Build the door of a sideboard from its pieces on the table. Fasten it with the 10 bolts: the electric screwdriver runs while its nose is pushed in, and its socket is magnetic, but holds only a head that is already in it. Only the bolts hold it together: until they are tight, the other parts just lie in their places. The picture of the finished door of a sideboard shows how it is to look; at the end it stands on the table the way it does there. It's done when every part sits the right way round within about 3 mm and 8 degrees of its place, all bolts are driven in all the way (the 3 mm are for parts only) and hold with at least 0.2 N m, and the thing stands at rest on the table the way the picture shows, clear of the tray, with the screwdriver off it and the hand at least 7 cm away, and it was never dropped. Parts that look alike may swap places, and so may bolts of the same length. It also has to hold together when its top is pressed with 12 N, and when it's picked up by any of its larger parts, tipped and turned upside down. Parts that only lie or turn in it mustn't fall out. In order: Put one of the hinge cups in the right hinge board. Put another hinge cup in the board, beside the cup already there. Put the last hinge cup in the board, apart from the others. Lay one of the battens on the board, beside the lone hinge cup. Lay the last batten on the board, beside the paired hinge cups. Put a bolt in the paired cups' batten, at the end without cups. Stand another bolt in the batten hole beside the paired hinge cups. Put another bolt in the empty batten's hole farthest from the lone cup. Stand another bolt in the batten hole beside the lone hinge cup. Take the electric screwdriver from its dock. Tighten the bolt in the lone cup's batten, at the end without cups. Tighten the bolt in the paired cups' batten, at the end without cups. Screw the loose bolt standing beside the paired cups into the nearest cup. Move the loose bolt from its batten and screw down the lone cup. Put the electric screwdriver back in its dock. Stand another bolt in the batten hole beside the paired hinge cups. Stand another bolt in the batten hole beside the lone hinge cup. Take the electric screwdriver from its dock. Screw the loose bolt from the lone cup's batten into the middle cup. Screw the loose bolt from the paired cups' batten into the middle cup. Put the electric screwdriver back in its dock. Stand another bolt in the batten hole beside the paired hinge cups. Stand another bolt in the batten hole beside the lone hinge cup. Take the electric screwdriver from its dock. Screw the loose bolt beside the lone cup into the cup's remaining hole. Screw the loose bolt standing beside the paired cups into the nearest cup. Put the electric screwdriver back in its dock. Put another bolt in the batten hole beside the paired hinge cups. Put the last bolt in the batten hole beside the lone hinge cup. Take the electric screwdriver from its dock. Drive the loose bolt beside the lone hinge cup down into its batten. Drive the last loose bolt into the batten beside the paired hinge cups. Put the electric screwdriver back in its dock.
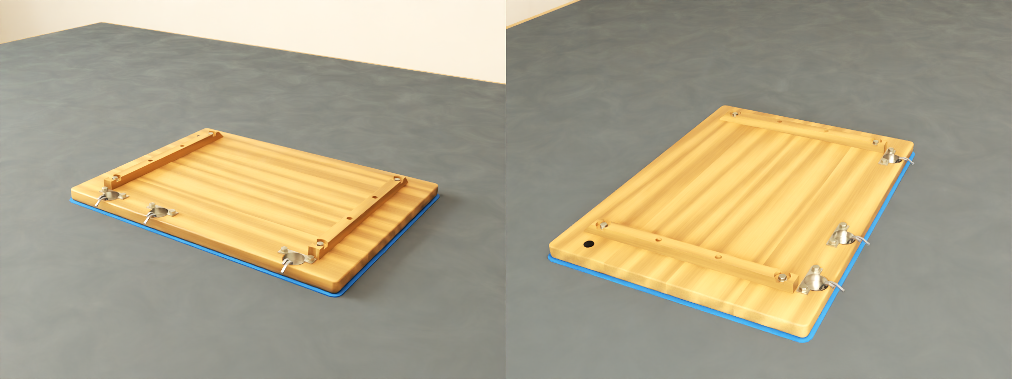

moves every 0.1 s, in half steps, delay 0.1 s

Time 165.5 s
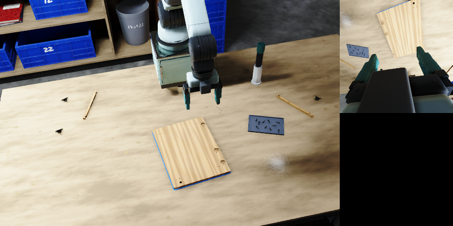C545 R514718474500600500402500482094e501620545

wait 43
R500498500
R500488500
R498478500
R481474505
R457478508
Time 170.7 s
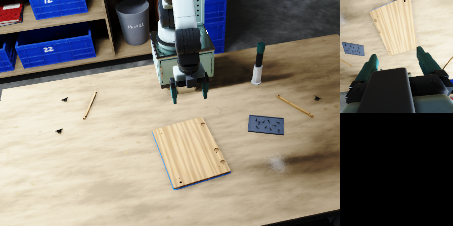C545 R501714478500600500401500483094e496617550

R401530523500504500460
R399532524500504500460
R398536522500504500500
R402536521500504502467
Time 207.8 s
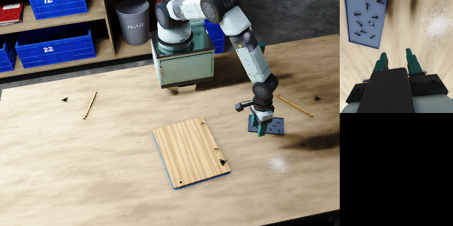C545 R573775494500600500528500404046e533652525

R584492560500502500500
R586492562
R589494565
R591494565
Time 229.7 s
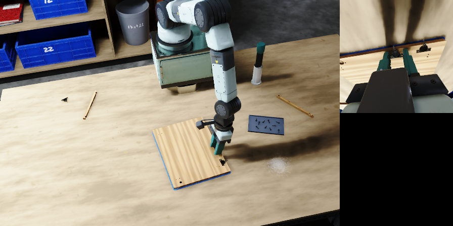C545 R528789480483598495530500405033e525658517

hold
R502502500501500496500
R502502500502500491500
R500502500503500487500
R500500500505500485500
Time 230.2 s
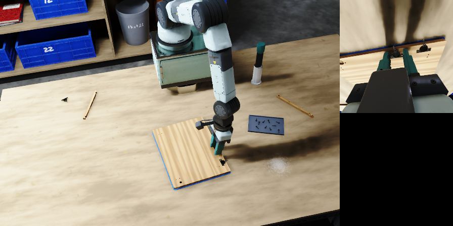C545 R528789480486599496530500405033e522658516

R500502500506500482500
R500502500506500480500
R500502500506500480500
R500504500506500480500
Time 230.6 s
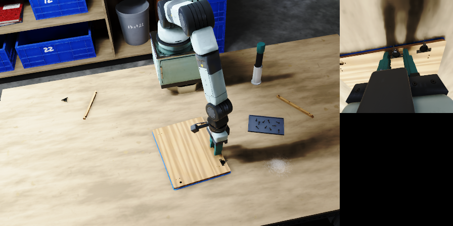C545 R528789480499600500530500405033e510657512

R500504500505500485500
R500502500504500489500
R500504500501500498500
R500504500497500507500
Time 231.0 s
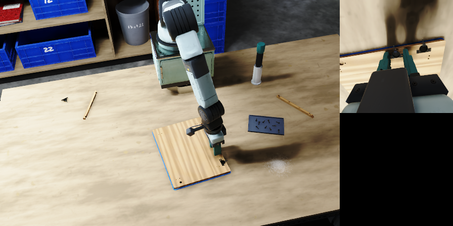C545 R528789480510599503530500405033e498659510

R500502500494500512500
R500502500496500511500
R500504500498502509500
hold
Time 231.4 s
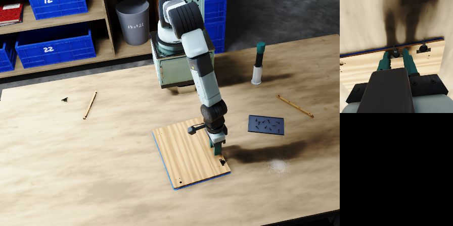C545 R528789480505600501530500405033e504658511

R500502500499500502500
hold
hold
hold
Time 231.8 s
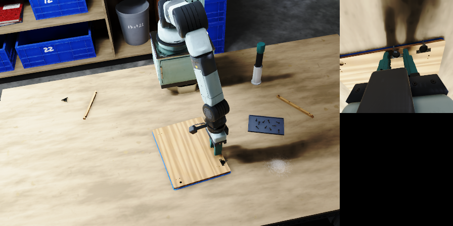C545 R528789480502600500530500405033e507658512

hold
hold
hold
Re482504494
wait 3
